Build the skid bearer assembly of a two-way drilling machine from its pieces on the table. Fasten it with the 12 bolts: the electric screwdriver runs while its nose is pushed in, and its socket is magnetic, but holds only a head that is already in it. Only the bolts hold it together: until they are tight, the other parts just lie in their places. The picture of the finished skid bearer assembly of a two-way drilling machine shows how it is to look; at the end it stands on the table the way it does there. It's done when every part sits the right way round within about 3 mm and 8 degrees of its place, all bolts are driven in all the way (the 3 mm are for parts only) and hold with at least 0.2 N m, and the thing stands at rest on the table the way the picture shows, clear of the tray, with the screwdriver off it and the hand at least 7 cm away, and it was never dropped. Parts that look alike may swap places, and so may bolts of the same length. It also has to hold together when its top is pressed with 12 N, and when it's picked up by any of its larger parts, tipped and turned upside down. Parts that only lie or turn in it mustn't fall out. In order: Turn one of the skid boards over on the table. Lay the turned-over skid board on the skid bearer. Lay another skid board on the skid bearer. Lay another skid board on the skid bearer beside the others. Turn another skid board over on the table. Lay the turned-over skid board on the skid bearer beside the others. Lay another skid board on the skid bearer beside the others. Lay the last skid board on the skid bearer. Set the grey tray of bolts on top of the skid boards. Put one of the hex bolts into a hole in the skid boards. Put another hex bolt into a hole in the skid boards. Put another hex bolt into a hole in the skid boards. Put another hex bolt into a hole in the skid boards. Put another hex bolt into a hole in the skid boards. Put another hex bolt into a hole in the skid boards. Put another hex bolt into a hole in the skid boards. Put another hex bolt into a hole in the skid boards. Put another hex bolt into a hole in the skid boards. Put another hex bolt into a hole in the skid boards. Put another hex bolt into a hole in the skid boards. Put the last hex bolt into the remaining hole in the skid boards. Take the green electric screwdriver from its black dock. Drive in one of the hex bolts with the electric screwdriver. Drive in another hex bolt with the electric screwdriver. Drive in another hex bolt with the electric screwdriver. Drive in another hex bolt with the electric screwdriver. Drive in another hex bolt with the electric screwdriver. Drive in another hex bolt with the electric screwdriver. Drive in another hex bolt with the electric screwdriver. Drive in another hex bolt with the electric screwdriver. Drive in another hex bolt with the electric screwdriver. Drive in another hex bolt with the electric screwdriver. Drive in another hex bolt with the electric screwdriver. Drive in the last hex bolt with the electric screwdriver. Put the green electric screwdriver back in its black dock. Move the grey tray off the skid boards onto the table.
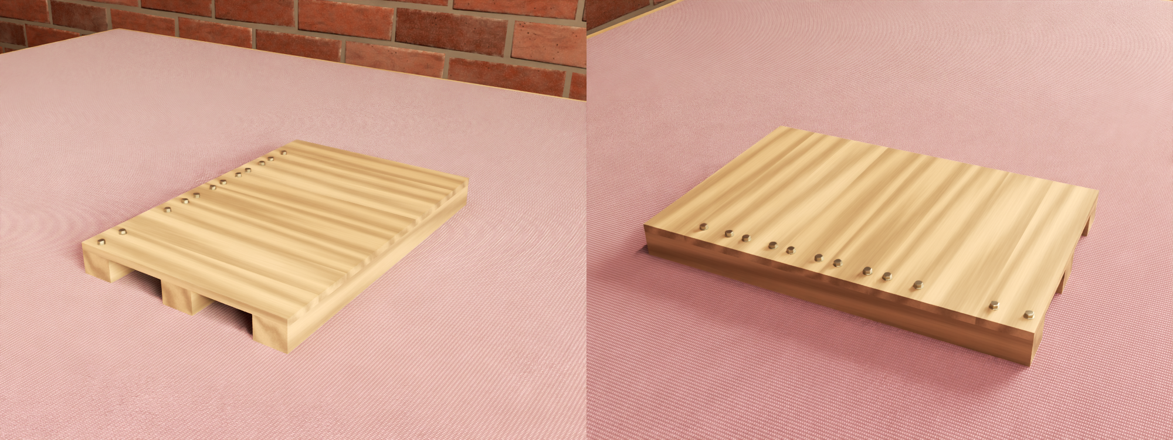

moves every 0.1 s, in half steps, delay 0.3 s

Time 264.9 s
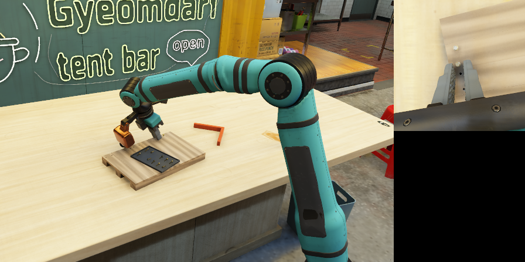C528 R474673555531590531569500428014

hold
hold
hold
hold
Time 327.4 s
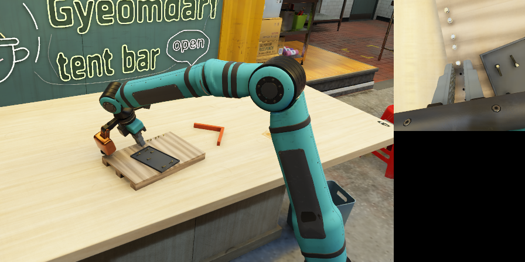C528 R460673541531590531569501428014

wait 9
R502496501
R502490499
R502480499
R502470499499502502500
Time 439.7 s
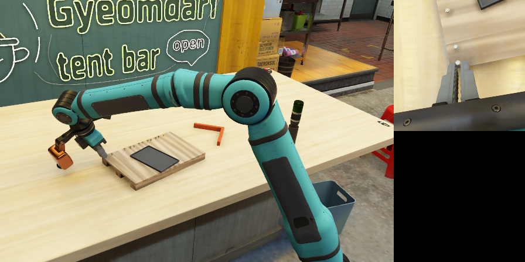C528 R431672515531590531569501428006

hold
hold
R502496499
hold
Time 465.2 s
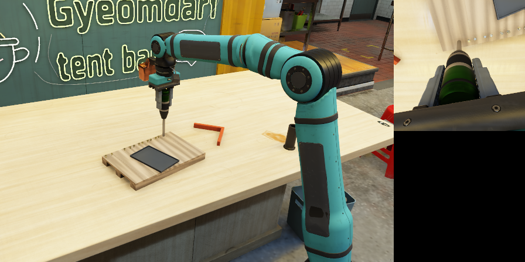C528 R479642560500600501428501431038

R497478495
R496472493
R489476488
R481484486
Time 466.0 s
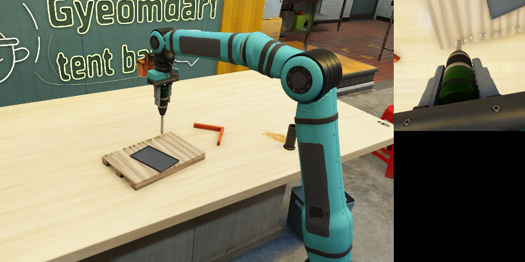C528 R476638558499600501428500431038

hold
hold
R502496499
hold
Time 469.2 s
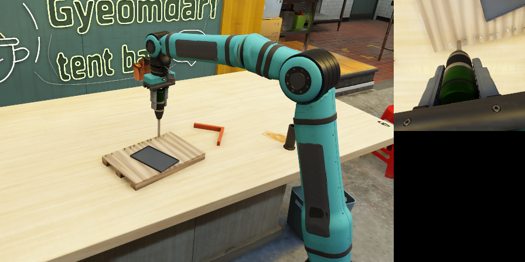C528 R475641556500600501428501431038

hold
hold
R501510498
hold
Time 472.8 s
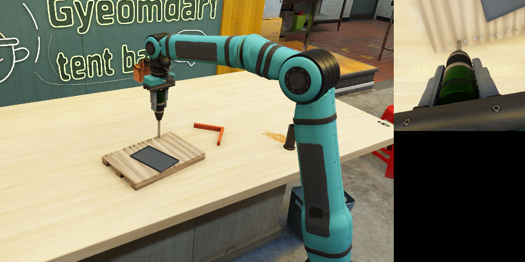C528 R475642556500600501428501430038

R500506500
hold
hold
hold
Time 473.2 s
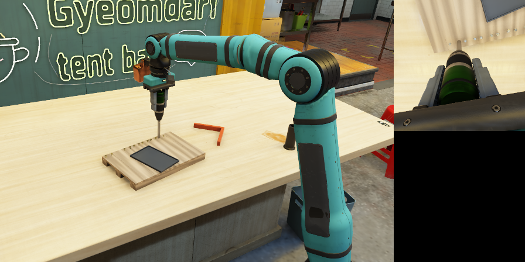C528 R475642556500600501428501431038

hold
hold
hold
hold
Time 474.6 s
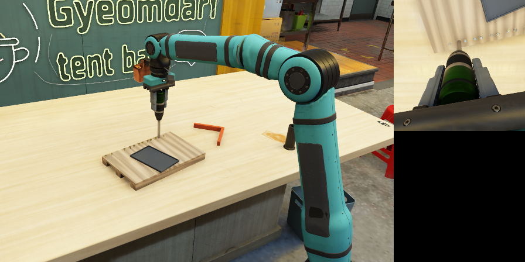C528 R474642556500600501428501431038

R493476496
R486476492
R483482489
R483488489
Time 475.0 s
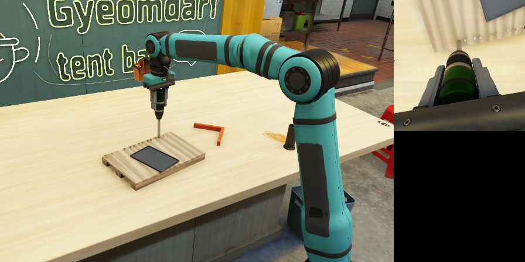C528 R474641556500600501428500431038

R488492492
hold
hold
hold
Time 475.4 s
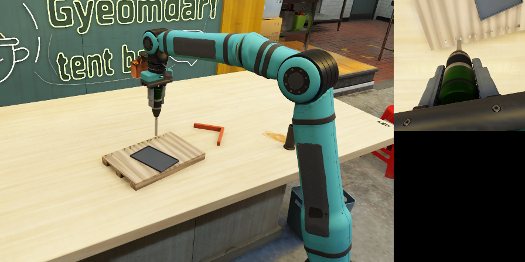C528 R471638554500600501428500431038

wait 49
R505496497
hold
R506496493
R507498492
R507500492
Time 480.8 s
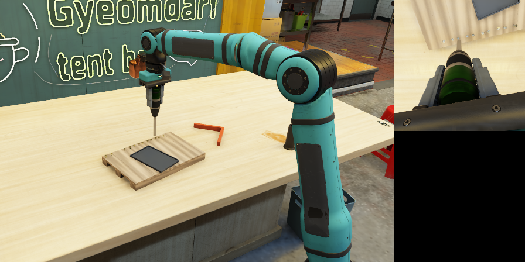C528 R471638554499600501428500431038

R506502493
R505504497
R502504499
R502506499
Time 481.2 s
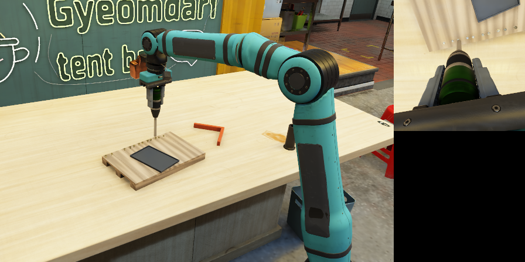C528 R472639553499600501428500431038

R502506501
R502510501
R502512501
R502514501
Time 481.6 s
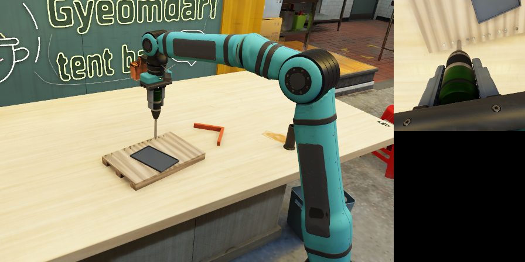C528 R472640553499600501428500431038

R502514501
R502514499
hold
hold
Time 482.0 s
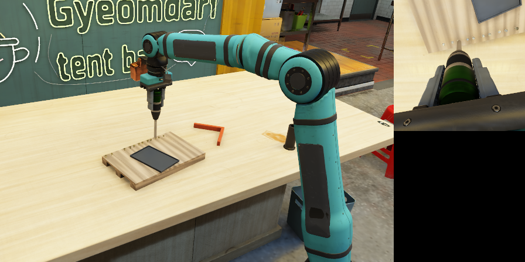C528 R472641553499600502428500431038

hold
R502510499
hold
hold
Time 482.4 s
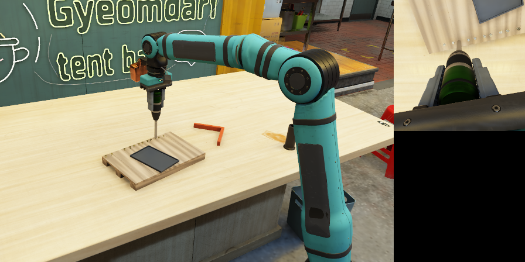C528 R472641553500600501428500431038

R501510498
hold
hold
R501510498
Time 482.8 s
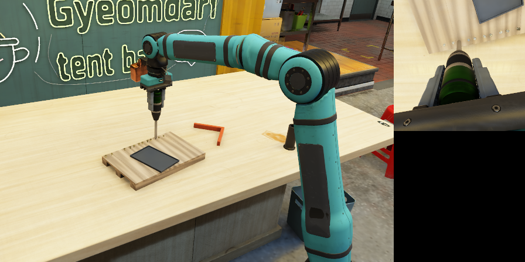C528 R472641553499600501428500431038

hold
R501510498
hold
hold
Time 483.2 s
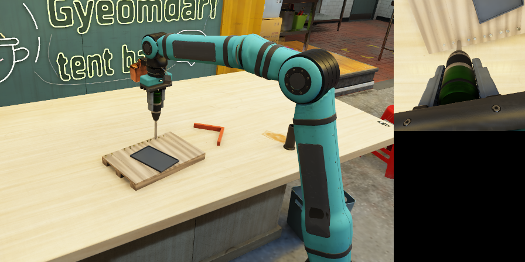C528 R472642553500600501428501431038

R501510498
hold
hold
hold
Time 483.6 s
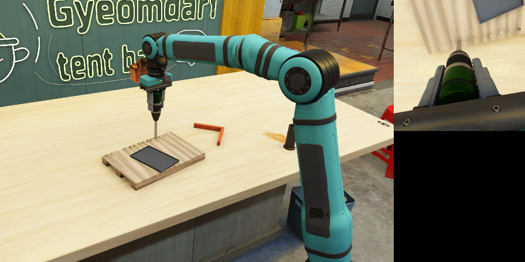C528 R472642553500600501428501431038

hold
hold
hold
hold
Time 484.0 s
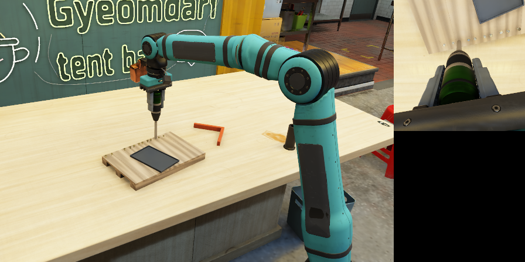C528 R472642553500600501428501431038

hold
hold
hold
hold
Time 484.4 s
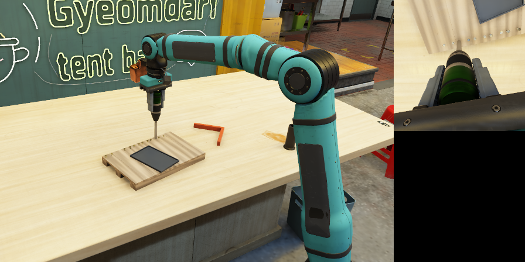C528 R472642553500600501428501431038

hold
hold
hold
hold
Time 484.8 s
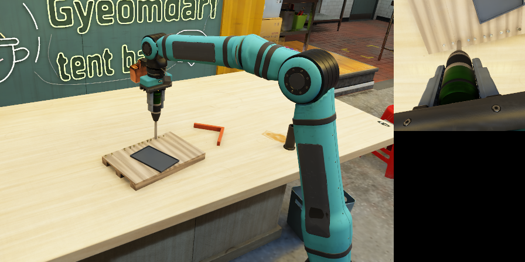C528 R472642553500600501428501431038

hold
hold
hold
hold
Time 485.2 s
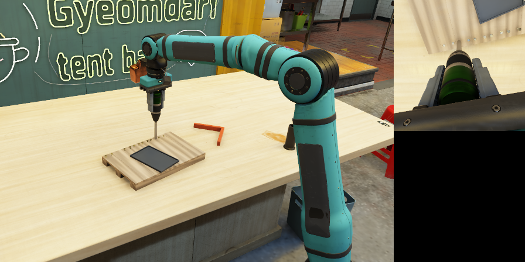C528 R472642553500600501428501431038

hold
hold
hold
hold
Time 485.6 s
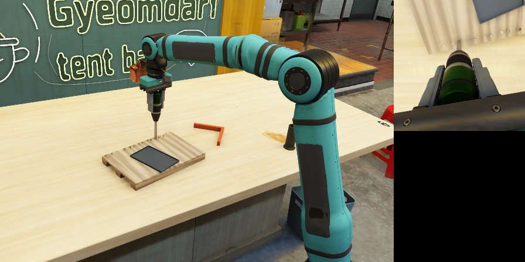C528 R472642553500600501428501431038

hold
hold
hold
R501506498
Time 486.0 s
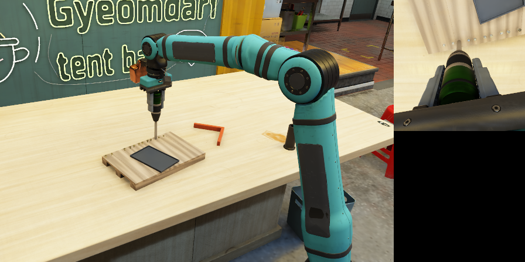C528 R472642553500600501428501431038

hold
hold
hold
hold
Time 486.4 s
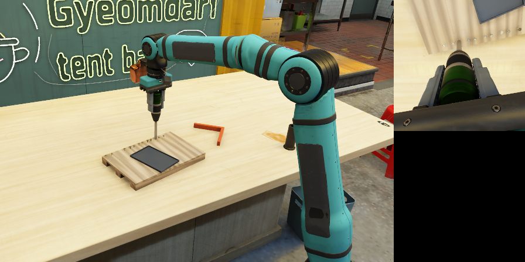C528 R472642553500600501428501431038

hold
hold
hold
hold
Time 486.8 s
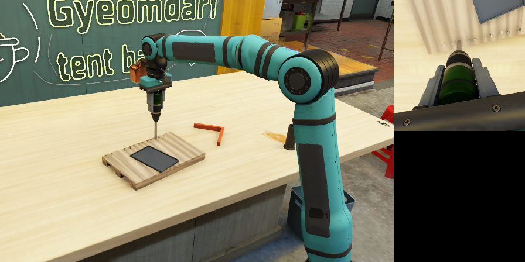C528 R472642553500600501428501431038

hold
hold
R501504498
R501500498
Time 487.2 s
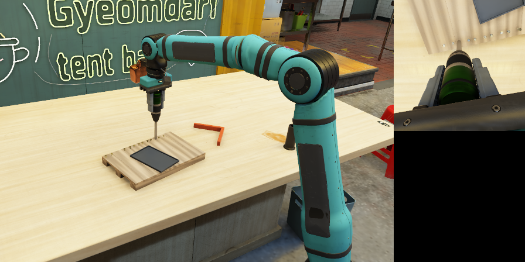C528 R472642553500600501428501431038

R501494498
R500488500
R500480500
R496476499
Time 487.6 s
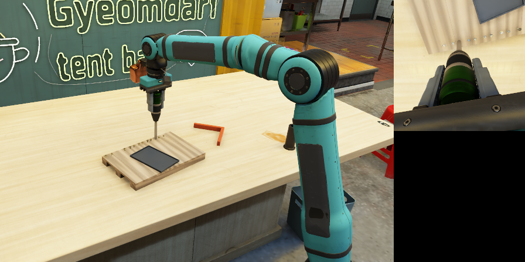C528 R472642553500600501428501431038

R490470493
R479472486
R476484482
R477492485
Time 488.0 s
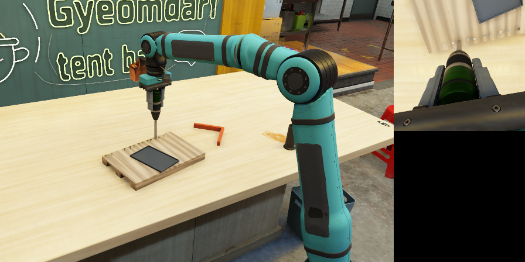C528 R471639553500600500428500431038

R484494489
R492492493
hold
hold
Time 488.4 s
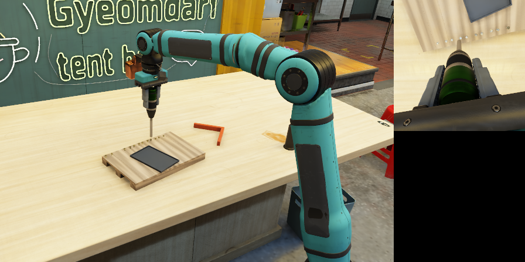C528 R467638551500600501428500431038

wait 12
R502496499
R503496497
R506498495
R508498494
R509500492
R508500494
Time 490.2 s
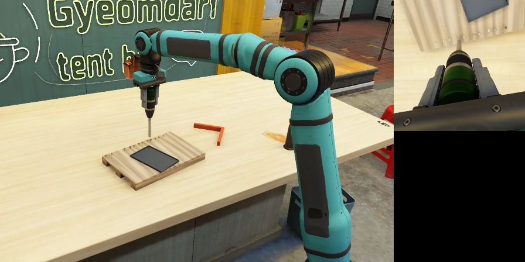C528 R466638550499600500428500431038

R506502495
R505504497
R502506499
R502506499
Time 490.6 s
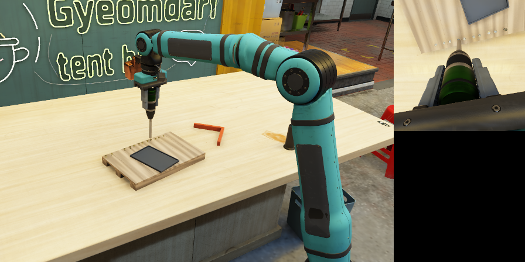C528 R467639549499600501428500431038

R504506501
R504512501
R504514501
R502512501
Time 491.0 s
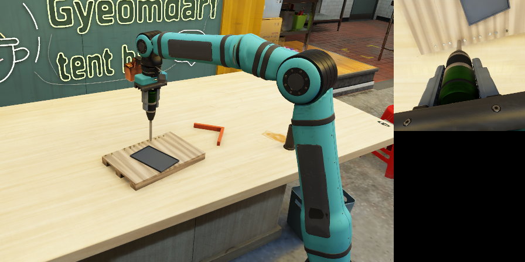C528 R468640549499600501428500431038

R502510499
hold
R502508499
R502508499
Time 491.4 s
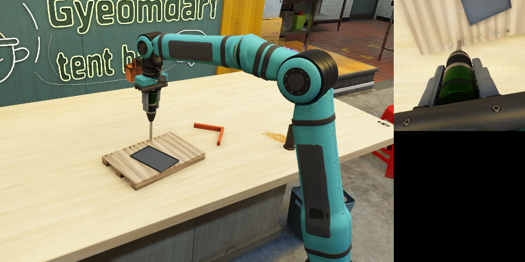C528 R468641549499600501428500431038

hold
hold
R501508498
hold
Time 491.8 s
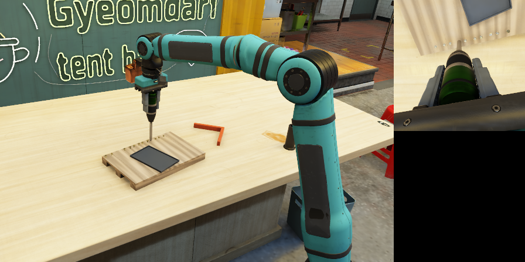C528 R468641549499600501428500431038

hold
R502508499
R502508499
R502510499
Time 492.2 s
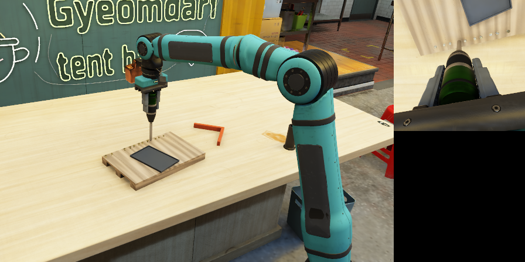C528 R468641549499600501428500431038

hold
R501510498
hold
R501510498
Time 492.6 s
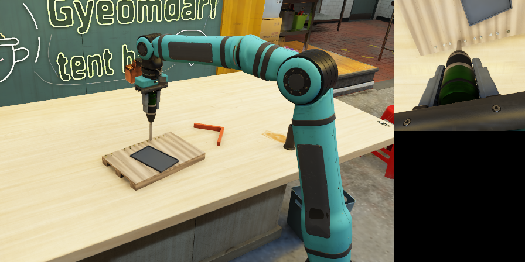C528 R468642549499600501428500431038

R502510499
hold
R502510499
hold
